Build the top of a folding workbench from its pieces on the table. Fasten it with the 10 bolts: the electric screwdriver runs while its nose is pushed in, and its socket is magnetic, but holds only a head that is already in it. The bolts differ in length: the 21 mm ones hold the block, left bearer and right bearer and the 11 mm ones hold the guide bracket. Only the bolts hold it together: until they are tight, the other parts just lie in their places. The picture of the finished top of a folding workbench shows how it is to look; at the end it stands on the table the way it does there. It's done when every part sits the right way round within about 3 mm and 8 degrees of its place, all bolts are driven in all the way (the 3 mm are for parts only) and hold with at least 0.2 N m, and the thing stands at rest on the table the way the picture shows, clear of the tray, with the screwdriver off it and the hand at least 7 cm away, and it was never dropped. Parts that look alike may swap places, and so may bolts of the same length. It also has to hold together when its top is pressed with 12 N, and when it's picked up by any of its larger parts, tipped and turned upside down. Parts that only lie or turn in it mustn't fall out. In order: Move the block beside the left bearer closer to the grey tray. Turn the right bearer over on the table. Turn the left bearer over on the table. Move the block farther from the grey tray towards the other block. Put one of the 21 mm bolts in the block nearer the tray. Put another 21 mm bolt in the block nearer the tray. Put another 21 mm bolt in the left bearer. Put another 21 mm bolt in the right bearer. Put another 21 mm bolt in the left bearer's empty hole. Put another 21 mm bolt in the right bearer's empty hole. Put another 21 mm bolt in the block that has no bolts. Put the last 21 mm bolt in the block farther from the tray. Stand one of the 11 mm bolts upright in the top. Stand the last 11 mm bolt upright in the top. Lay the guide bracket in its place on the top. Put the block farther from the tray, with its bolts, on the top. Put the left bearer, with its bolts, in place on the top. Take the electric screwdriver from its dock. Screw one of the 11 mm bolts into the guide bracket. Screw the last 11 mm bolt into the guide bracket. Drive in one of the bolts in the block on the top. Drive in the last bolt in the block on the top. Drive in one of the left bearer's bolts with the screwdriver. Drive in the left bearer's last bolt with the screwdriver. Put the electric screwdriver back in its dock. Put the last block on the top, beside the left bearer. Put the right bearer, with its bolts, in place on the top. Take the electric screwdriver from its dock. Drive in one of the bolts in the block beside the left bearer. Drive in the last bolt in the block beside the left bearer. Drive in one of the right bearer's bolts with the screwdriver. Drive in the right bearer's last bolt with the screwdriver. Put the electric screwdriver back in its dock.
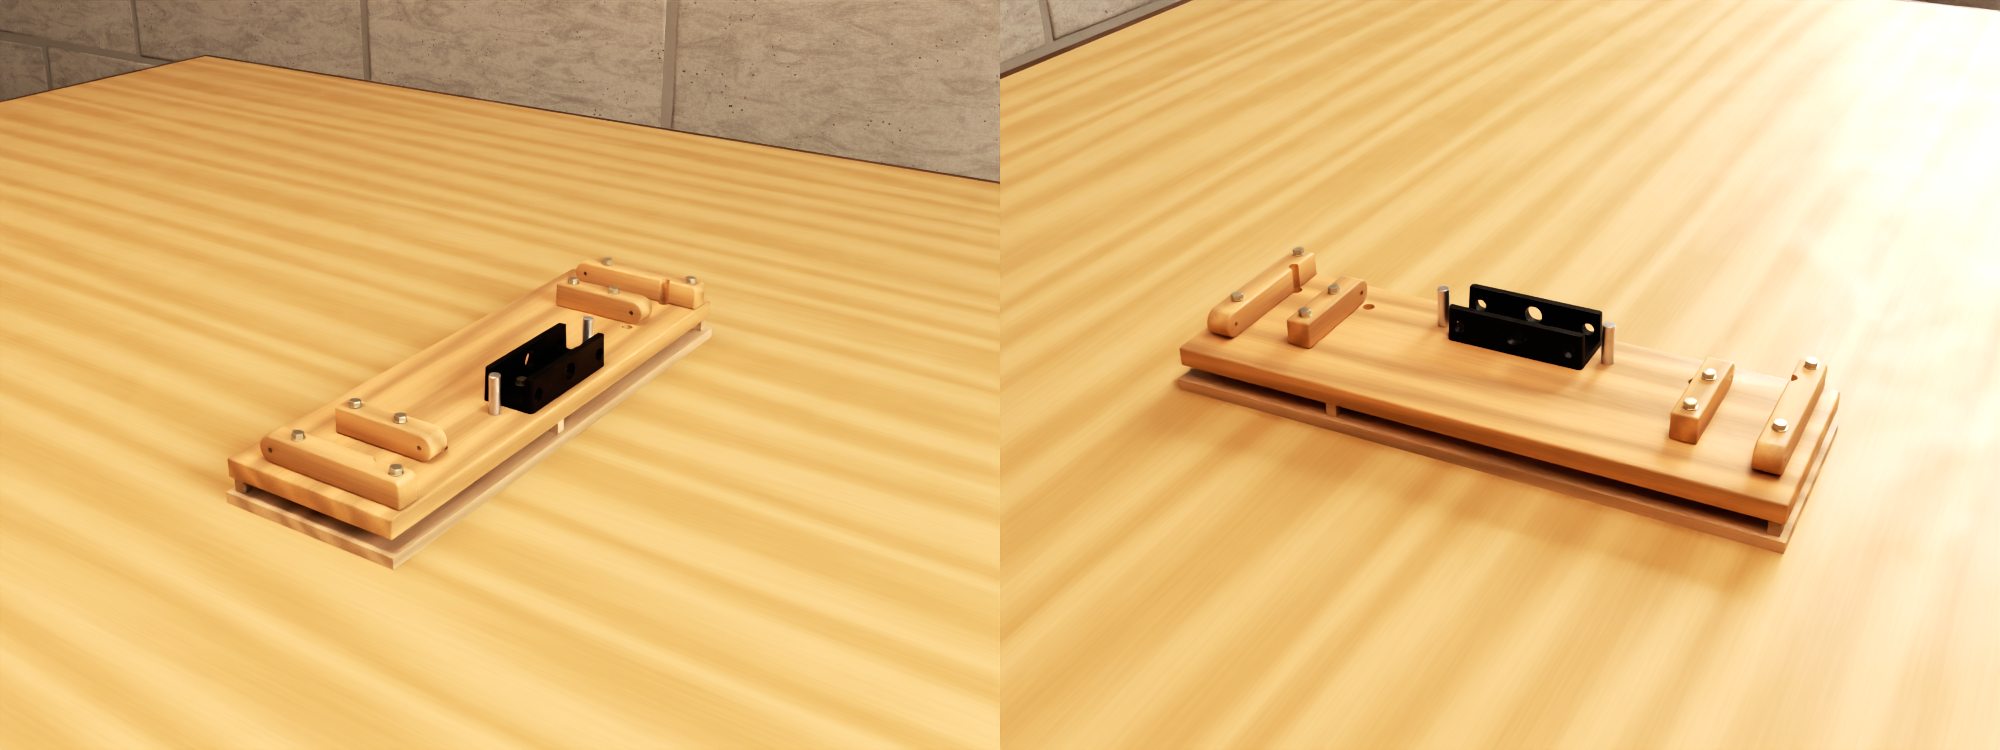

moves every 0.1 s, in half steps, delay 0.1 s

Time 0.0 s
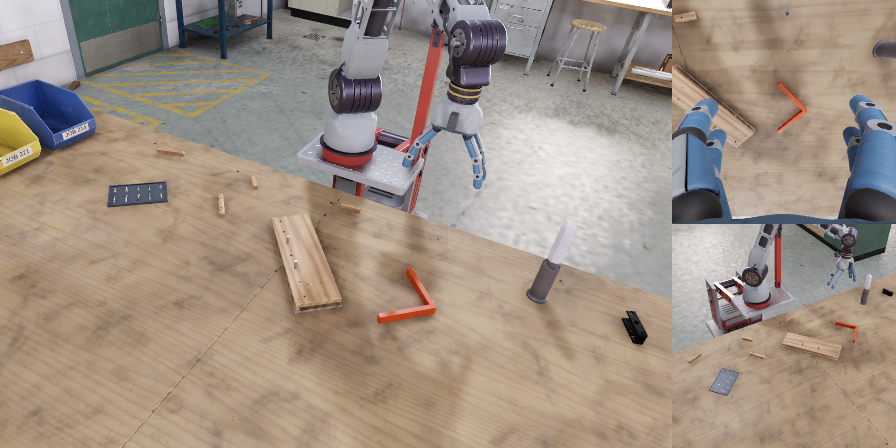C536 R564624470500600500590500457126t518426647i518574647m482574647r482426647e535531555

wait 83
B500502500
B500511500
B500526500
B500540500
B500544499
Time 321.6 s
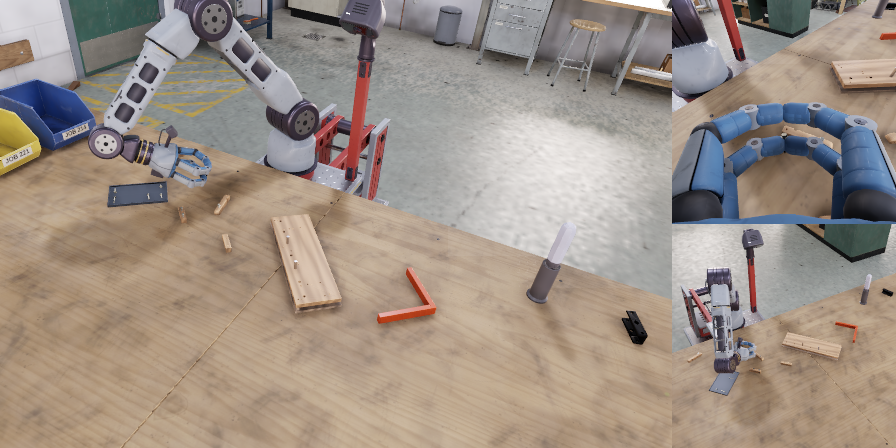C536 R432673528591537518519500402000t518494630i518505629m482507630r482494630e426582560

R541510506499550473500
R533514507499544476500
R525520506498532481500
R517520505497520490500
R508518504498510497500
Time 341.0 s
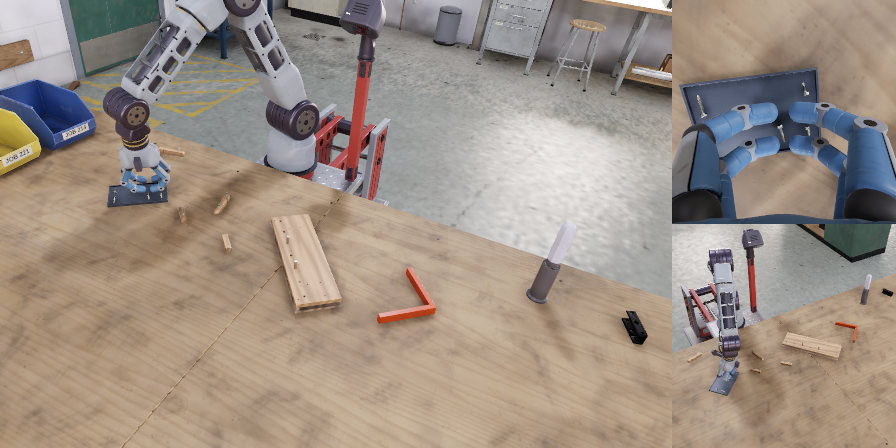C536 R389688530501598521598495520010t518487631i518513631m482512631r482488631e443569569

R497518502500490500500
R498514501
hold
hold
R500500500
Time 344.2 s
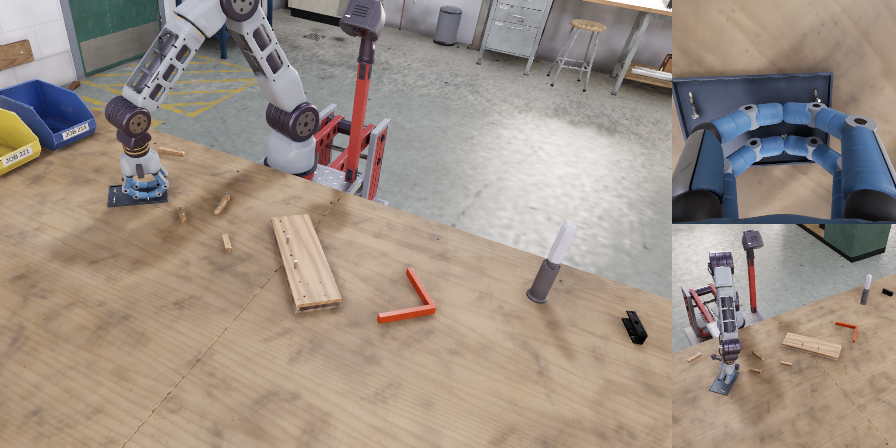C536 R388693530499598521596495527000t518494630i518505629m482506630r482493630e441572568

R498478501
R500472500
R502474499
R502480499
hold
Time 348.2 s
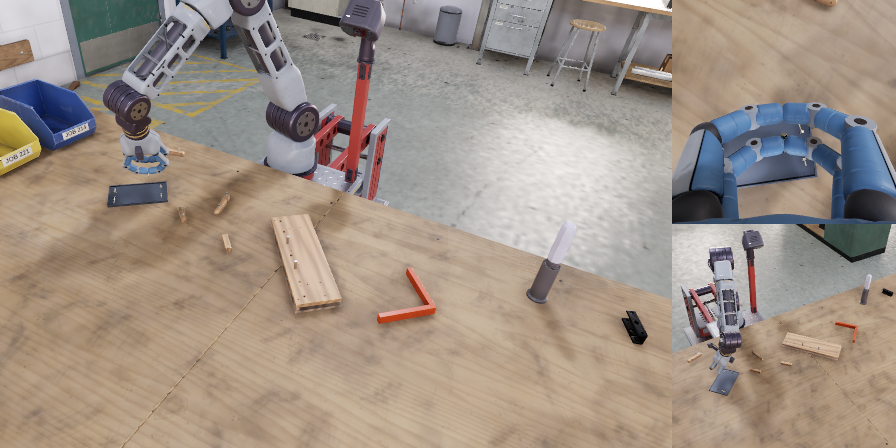C536 R387679544495590544599497516000t518494630i518505629m482506630r482493630e445569571

R491474581550520509500
R491480579552520507500
R491486579552520505500
R488494578551522500500
R487498577550522499500
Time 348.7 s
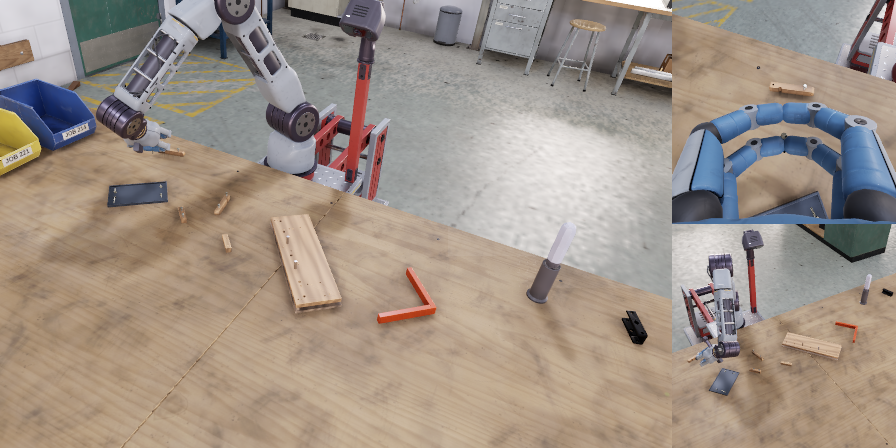C536 R385673566502562579600500497000t518494630i518505629m482506630r482493630e439573567

R487504574550522496500
R487508571549520494500
R487514567547520491500
R488520556538516493500
R489528544529512495500
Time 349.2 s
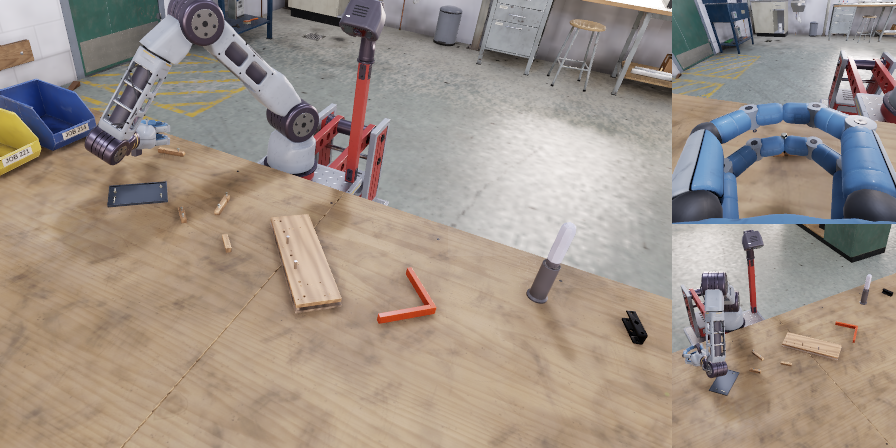C536 R382674585522523595597500478000t518494630i518505629m482506630r482493630e421586562

R494526528518506496500
R496520514509502498500
R498510504
hold
R500502500
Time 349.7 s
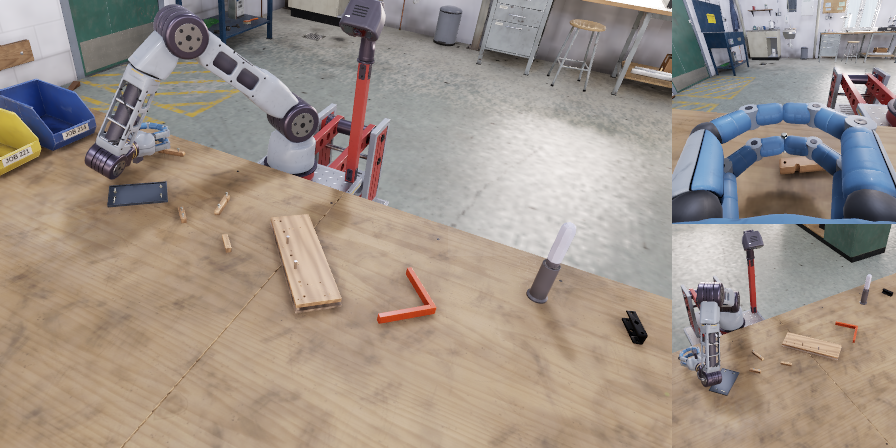C536 R381678590526512596597500474000t518494630i518505629m482506630r482493630e412595561

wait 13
R500502500
R500506500
R500512500
R498518501
R498520501
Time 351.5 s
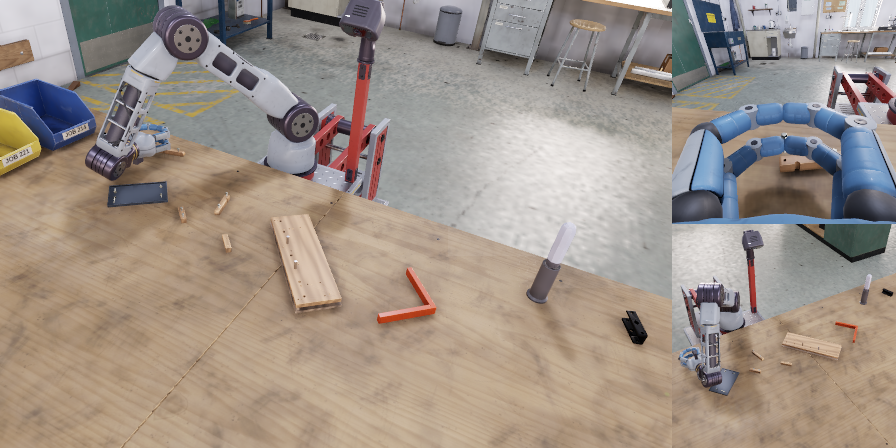C536 R381680590526512596597500474000t518494630i518505629m482506630r482493630e411596560

R500514500
R502508499
hold
hold
hold
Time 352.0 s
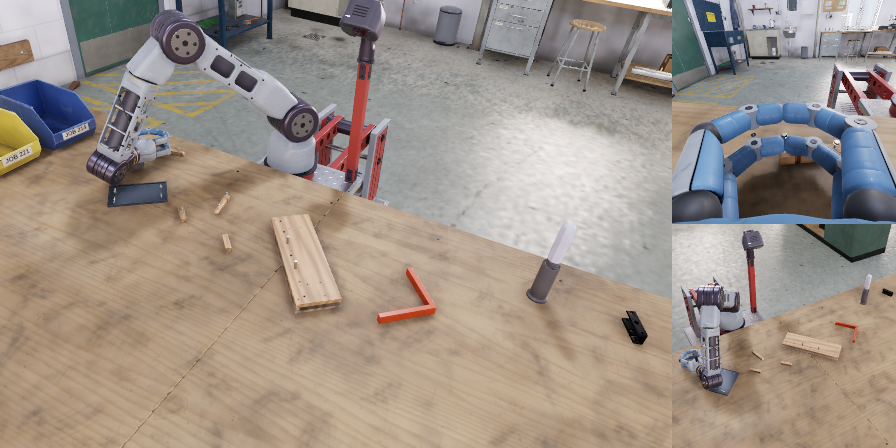C536 R381683590526512596597500474000t518494630i518505629m482506630r482493630e410597560

hold
hold
hold
hold
hold
hold
hold
hold
hold
hold
hold
R500498503
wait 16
R500500500498500501500
R501500502497500502500
hold
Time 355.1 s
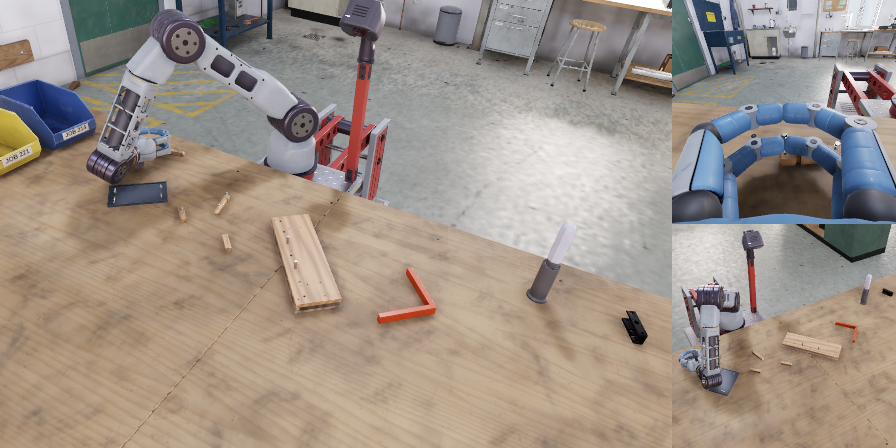C536 R381682591526513596597501474000t518494630i518505629m482506630r482493630e410597560

hold
hold
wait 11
R500504500
R500506500
R500506500
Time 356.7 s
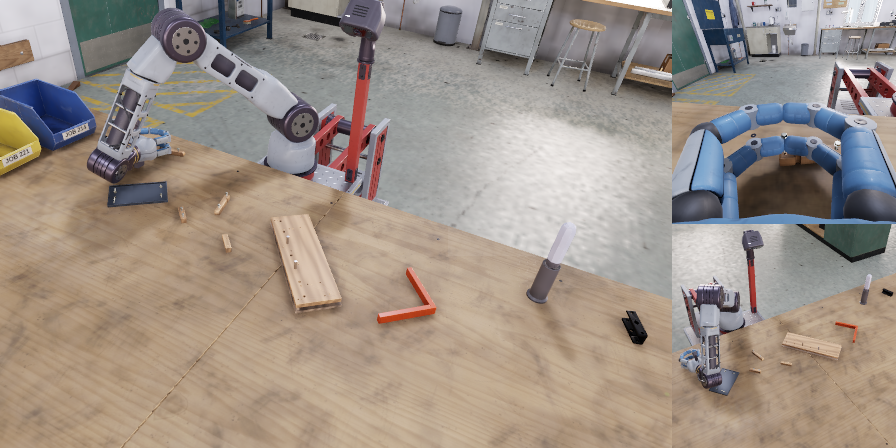C536 R381683591526514596597501474000t518494630i518505629m482506630r482493630e410597560

R500502500
hold
hold
hold
hold
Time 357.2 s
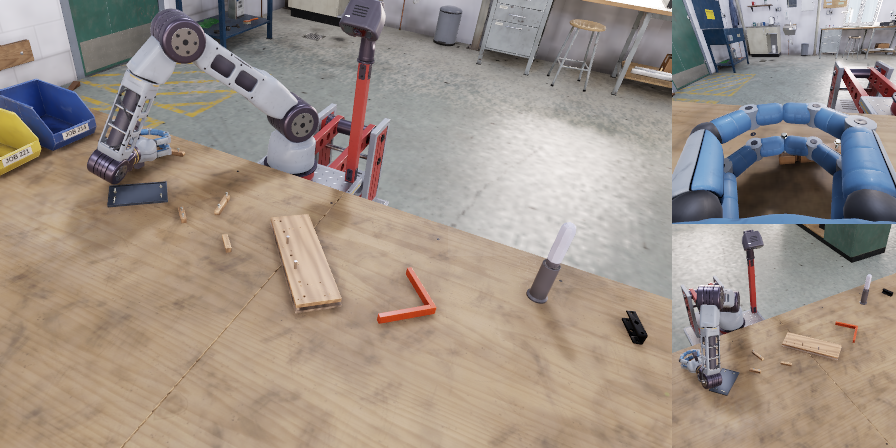C536 R381683591526514596597501474000t518494630i518505629m482506630r482493630e410597560

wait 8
R500504500
R500506500e504508502
hold
hold
hold
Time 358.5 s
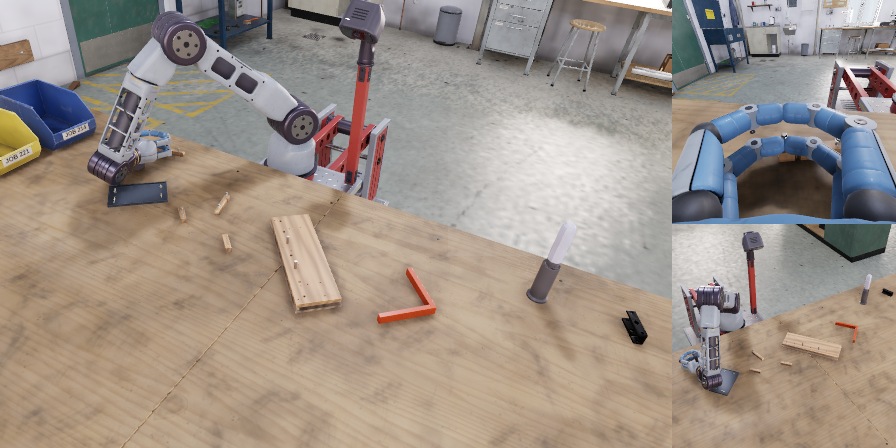C536 R381684591526514596597501474000t518494630i518505629m482506630r482493630e411598560

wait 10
Rt500503498i500495497m500494496r500506496
Rt500499499i500500499m500499498r500501498
Rt500494501i500506501m500505500r500495500
Rt500492501i500509501m500508500r500493500
Rm500508501r500492501
Rr500495501
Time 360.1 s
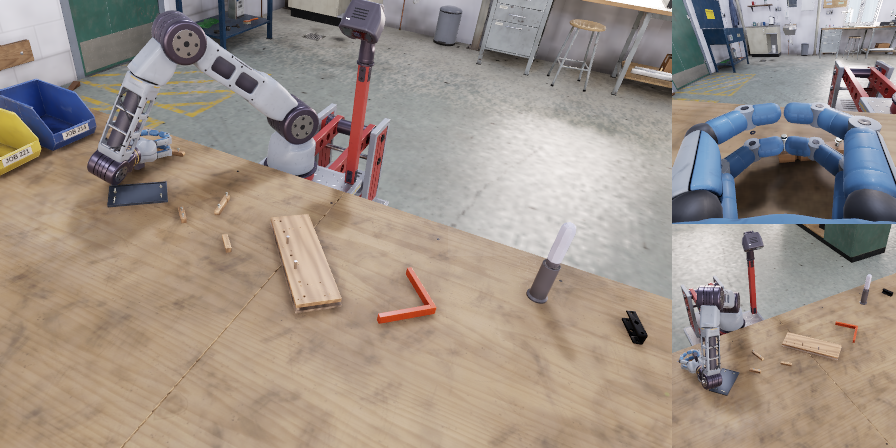C536 R381684591526514596597501474008t518487630i518511630m482511630r482489630e411598560

hold
hold
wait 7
R500492500
R500478500e500478500
R500468500e499466498
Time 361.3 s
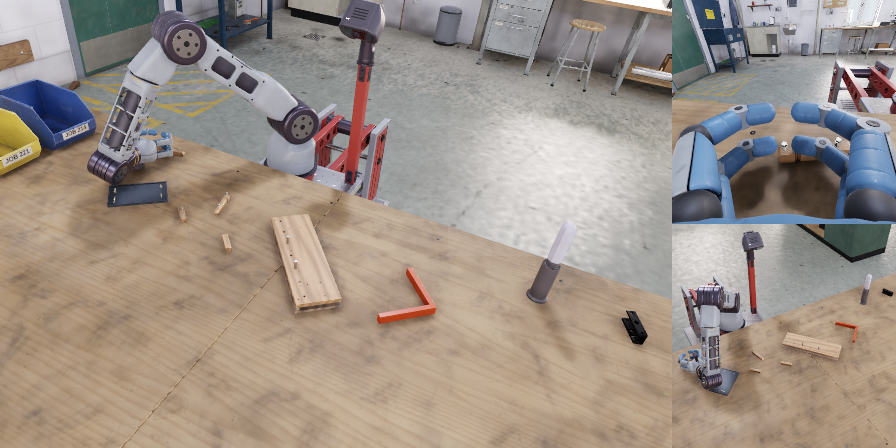C536 R381684591526514596597501474013t518485630i518514631m482515630r482485631e411598561

R500470500
R500486500e499484498
hold
hold
hold
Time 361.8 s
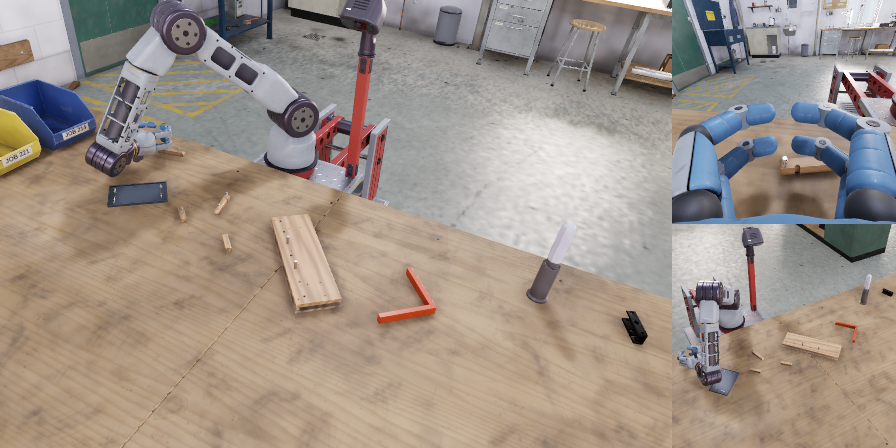C536 R381678591526514596597501474013t518485630i518514631m482515630r482485631e410592560

hold
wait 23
R500498500t500502500i500498500m500498500r500502500
R500490500t500503499i500497499m500497499r500503499
R501482494496498501500t500505498i500494497m500494497r500506497
R499476480488494502500t500506497i500492496m500492496r500508496
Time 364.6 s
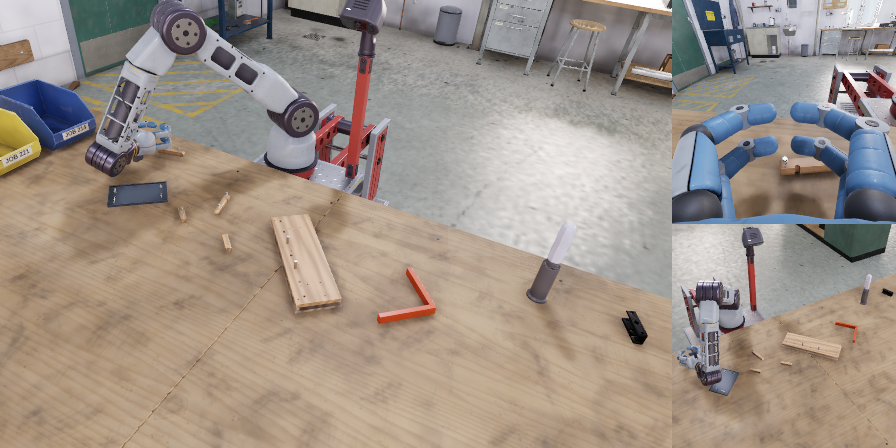C536 R381677591526514596597501474009t518487630i518513630m482513630r482487630e412590561

R495476461480492503500t500499501i500501501m500501501r500499501
R488482440468488508500r500497502
R487486426459484507500m500504503
R489490415454482506500t500499501
R488494410451480506500
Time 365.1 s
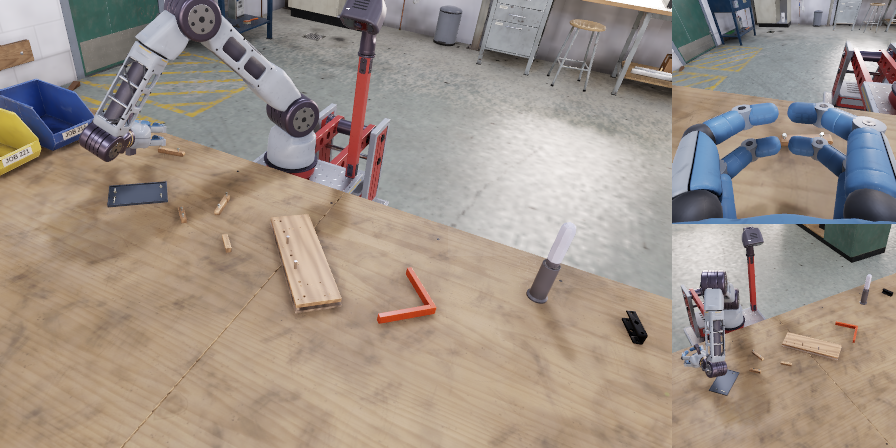C536 R379673579516536592598501483008t518488630i518512630m482512630r482488630e421582561

R489496409451480506500
R489502409451480506500
R489512412451482506500
R487520413449480507500
R484526413449480507500
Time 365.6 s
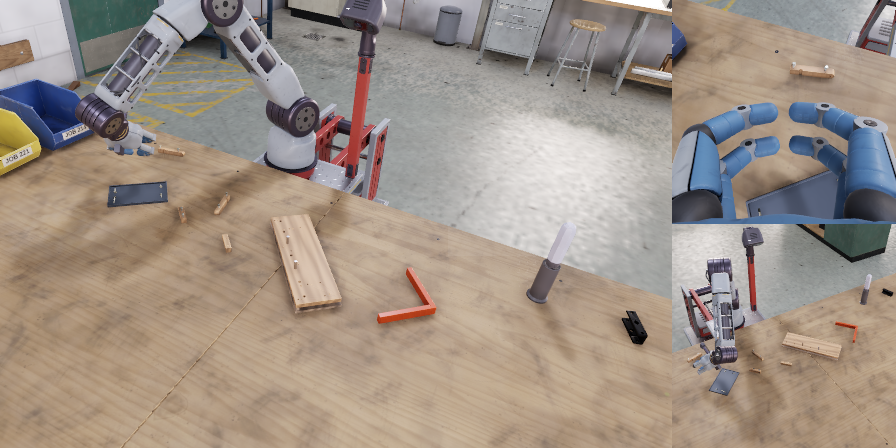C536 R375674554498572569600502500009t518488631i518512631m482512631r482488630e433574563

R484530413451478509500
R483534414452478507500
R484532421455480505500
R488532436463482501500
R492530455473486501500
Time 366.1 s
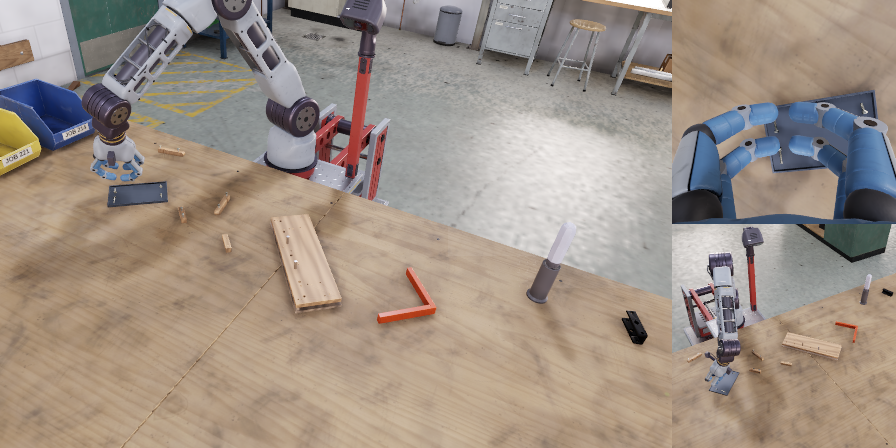C536 R370682531483593532598512516009t518488631i518512631m482512631r482488630e437571565

R496524475483492501500
R498516491
hold
hold
hold
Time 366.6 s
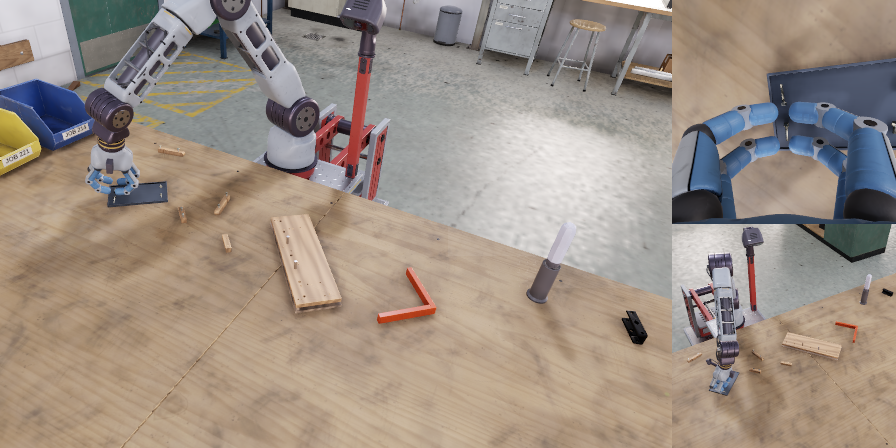C536 R369688524481597517597515521009t518488631i518512631m482512631r482488630e437571565

hold
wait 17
R500504500
R500510500
R500516503500498500500
R500516503
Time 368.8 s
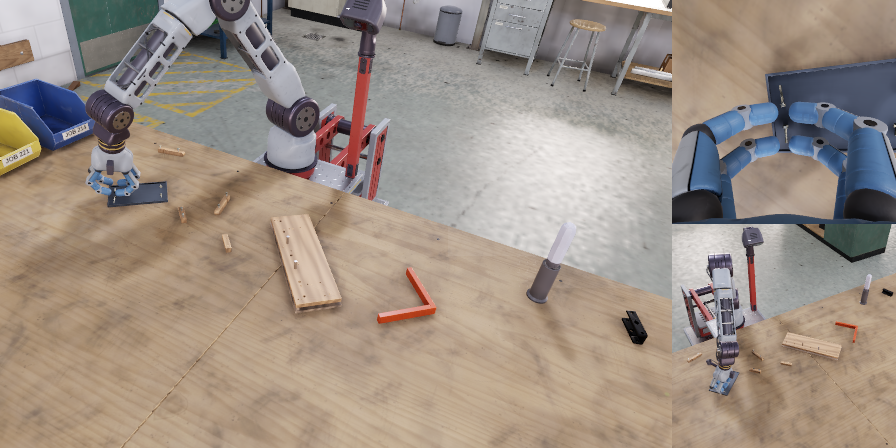C536 R369689524481597517596515521009t518488631i518512631m482512631r482488630e436572564

R500514500
R499510498
hold
hold
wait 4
R498504501
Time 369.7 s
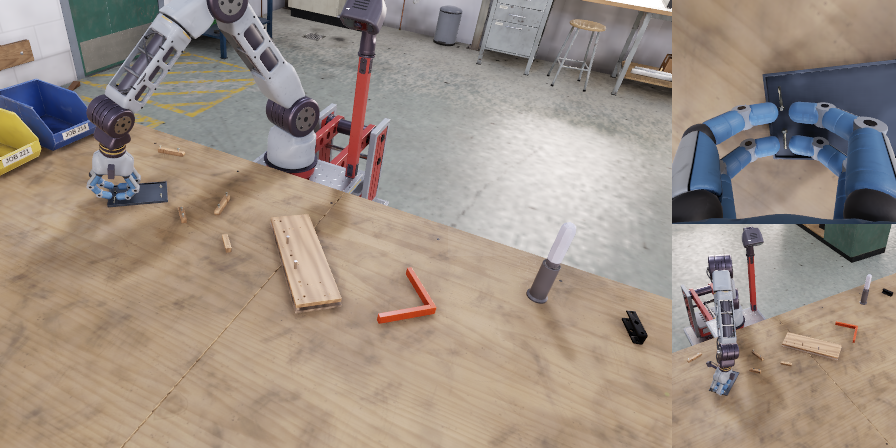C536 R369692524481597517596515522009t518488631i518512631m482512631r482488630e435572564

R498510501
R500512500e501512502
R500508500
hold
hold
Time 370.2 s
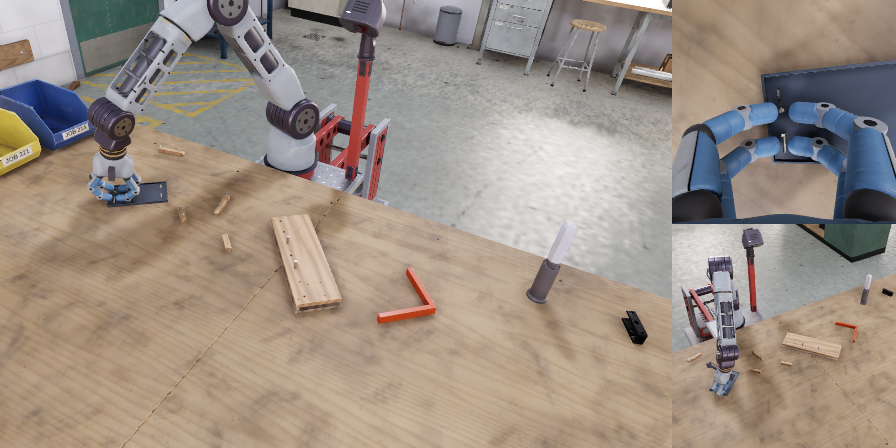C536 R369693524481597517596515522009t518488631i518512631m482511630r482488630e435574564

Rm500502501r500500501
hold
Rm500502502
Rr500499502
Rt500504500i500497500m500498501r500502501
Rt500505500i500495500m500496501r500504501
Rt500505500r500505501
Rt500504500i500495500m500495500r500505500
Rt500504500i500495500m500496501r500505500
Rt500501498i500497498m500497499r500503498
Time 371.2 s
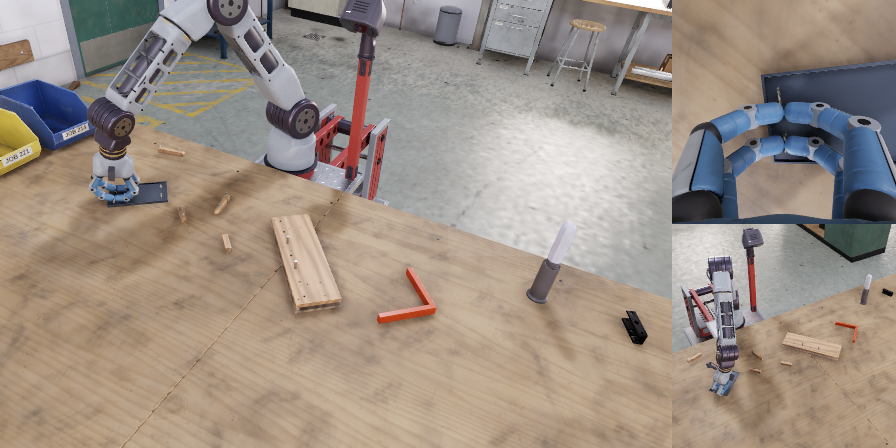C536 R369693524481597517596515522000t518493631i518508631m482507630r482493631e435574564

R500502500t500503497i500494496m500495497r500506496
Rm500494496r500507495
Rt500505497i500493496m500493496r500508495
Ri500492496m500492496r500509495
hold
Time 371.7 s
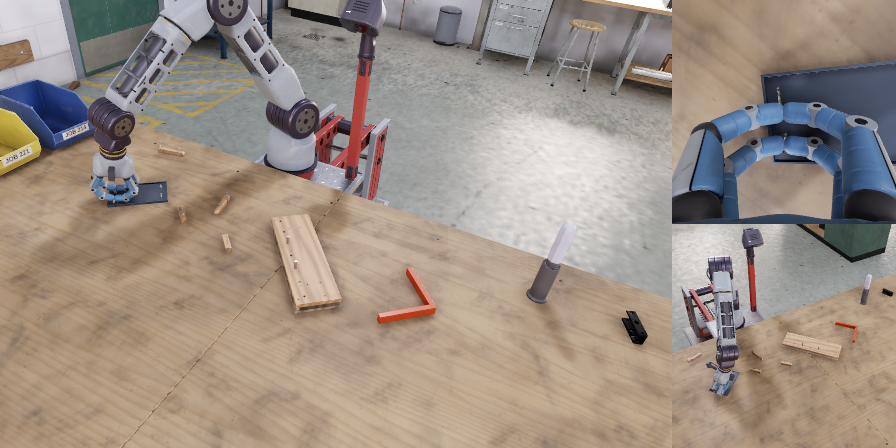C536 R369693524481597517596515522000t518494630i518506630m482507630r482493631e435574564

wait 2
R501500502
R503500500
R507498502502500496500
R512498503501498492500
R514498504502500486500
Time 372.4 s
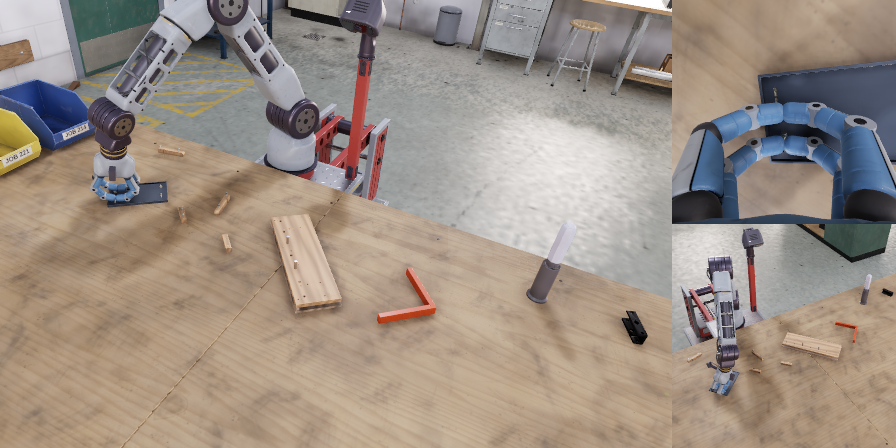C536 R370693524483597518597513522000t518494630i518505630m482507630r482493631e435574564

R514498504504500482500
R511500504505500483500
R508500504503500488500
R507500502502500493500
hold
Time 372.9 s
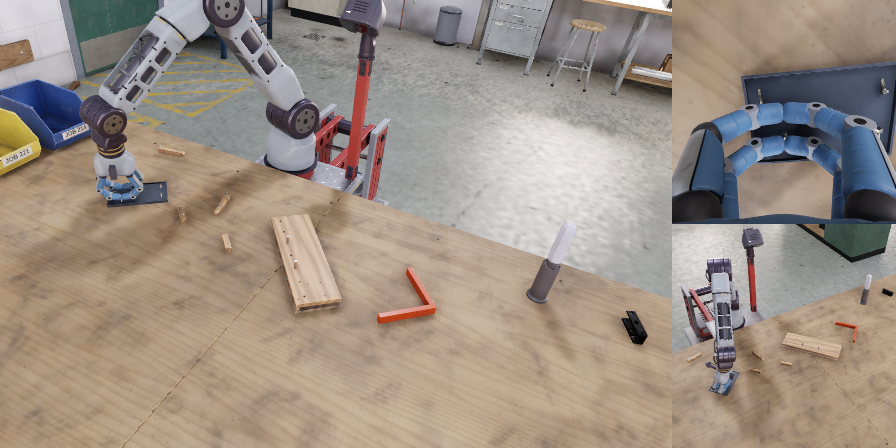C536 R373693525495598520597501522000t518494630i518505630m482507630r482493631e433575564

hold
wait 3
R499502498
R499506498
R499508498
hold
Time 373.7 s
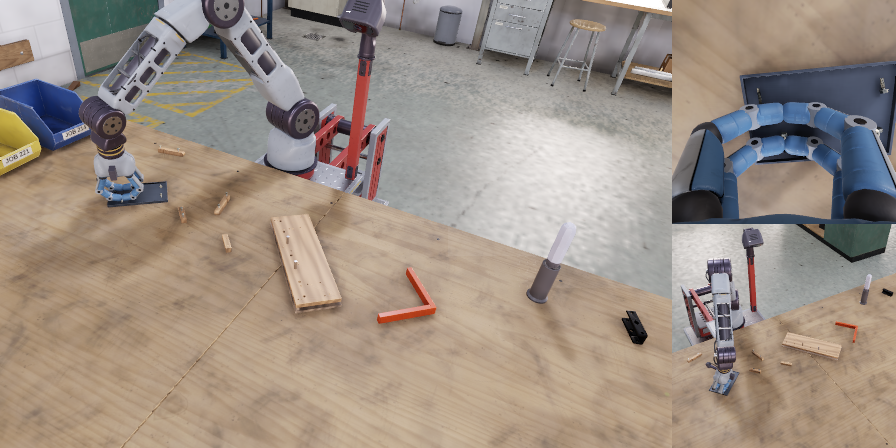C536 R373693525495598520597500522000t518494630i518505630m482507630r482493631e433575563

Rr500509495
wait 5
R500502500
R502498499
R502490499
R500478500
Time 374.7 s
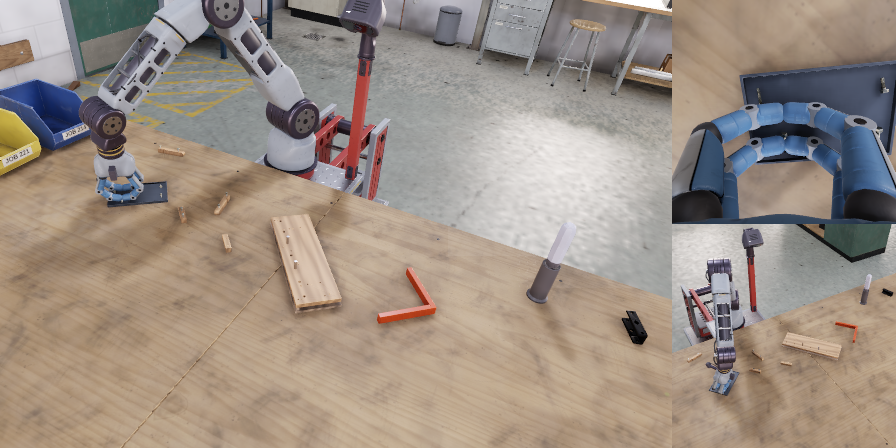C536 R373693525495598520597500522000t518494630i518505630m482507630r482494631e433575563

R498474501m500491495
R500476500
R500486500
hold
hold
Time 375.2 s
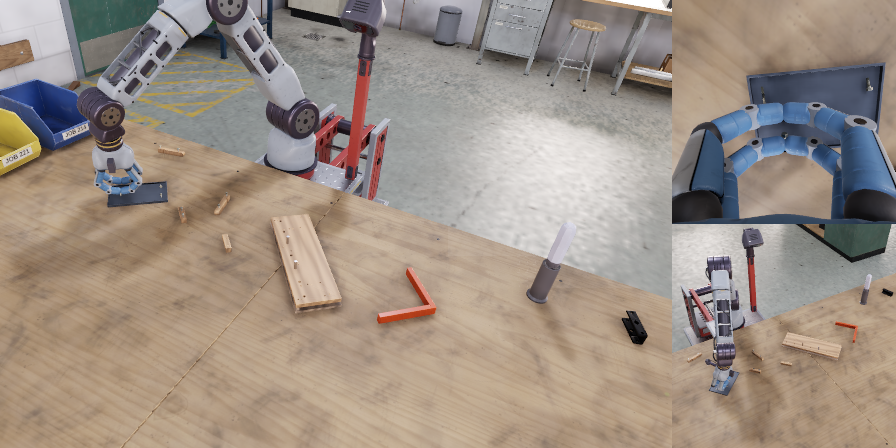C536 R373688525495598520597500522000t518494630i518505630m482507631r482494630e435574565

Rt500503499i500496498m500495497r500505497
hold
hold
Rt500503498
hold
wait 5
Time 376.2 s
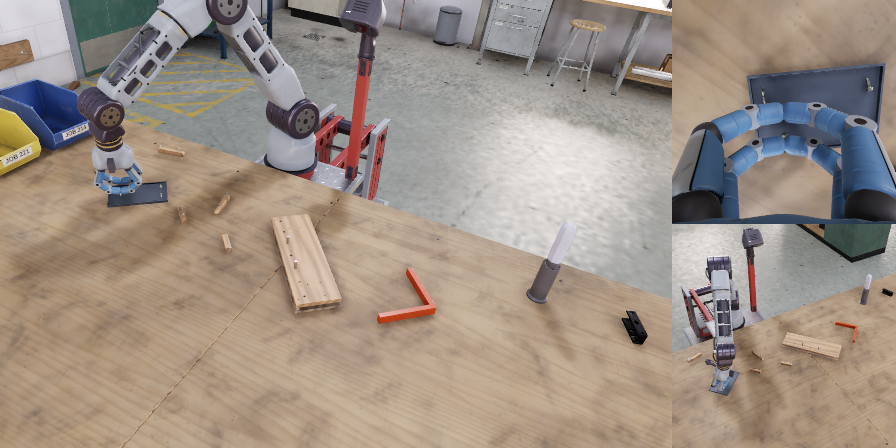C536 R373688525495598520597500522000t518494630i518506630m482506630r482494630e435574565

hold
hold
hold
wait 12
R503496498502502499500
R506490495503506500500
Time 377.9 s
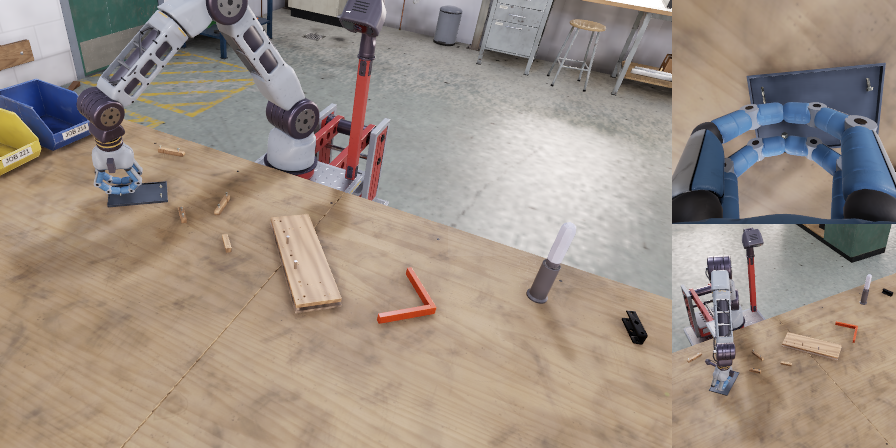C536 R373688525495598520597500522000t518494630i518506630m482506630r482494630e435574565

R517482489507514502500
R534476481512524503500
R552476472521536501500
R566478468527546499500
R574478462529552498500
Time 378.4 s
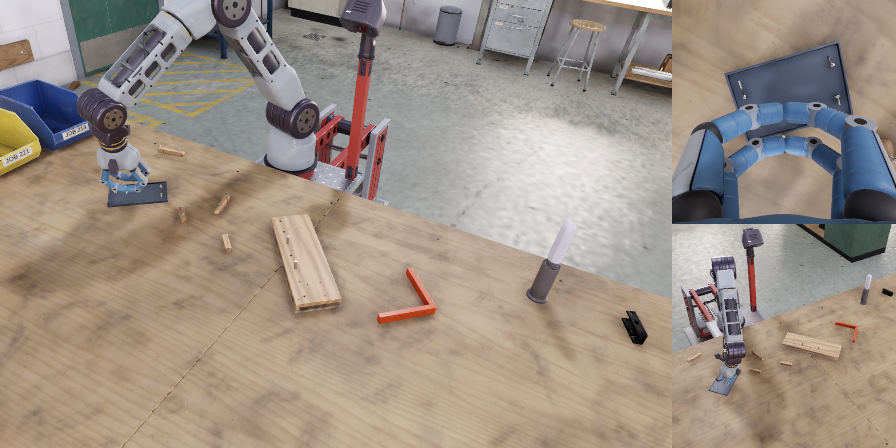C536 R382682521500595532600500501000t518494630i518506630m482506630r482494630e437574561

R576476458530556496500
R576478455531556491500
R576478455530556486500
R573480457529556485500
R569482458526556482500
